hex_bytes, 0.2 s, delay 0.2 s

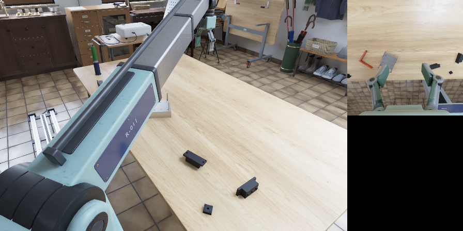R 139 293 1012, 0 100 0, 55 0 -83, 78. Base. Camera 1428, 0 55 84, 100 -1 0

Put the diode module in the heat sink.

7979998E5800757942300800800800
